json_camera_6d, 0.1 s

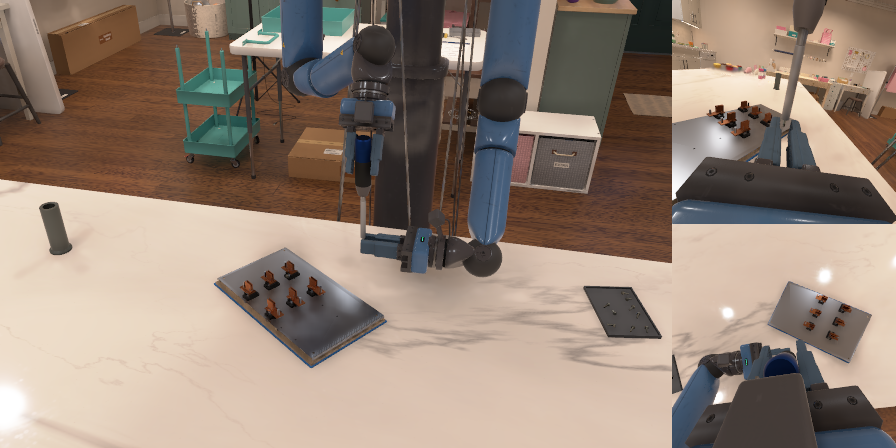R 48 -103 1101, -10 99 2, -97 -10 21, 35. L 63 39 1196, -97 -11 20, 23 -50 83, 14. Camera 747, 0 -85 -52
{"right": {"position": [0.048, -0.103, 1.101], "rotation": [-0.211, -0.002, -0.977, -0.972, -0.102, 0.210], "gripper": 0.035}, "left": {"position": [0.063, 0.039, 1.196], "rotation": [-0.006, -0.857, -0.516, 0.230, -0.503, 0.833], "gripper": 0.014}}

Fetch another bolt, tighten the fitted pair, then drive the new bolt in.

{"right": {"position": [0.046, -0.111, 1.095], "rotation": [-0.211, -0.002, -0.977, -0.972, -0.102, 0.210], "gripper": 0.000}, "left": {"position": [0.063, 0.039, 1.196], "rotation": [-0.006, -0.857, -0.516, 0.230, -0.503, 0.833], "gripper": 0.014}}
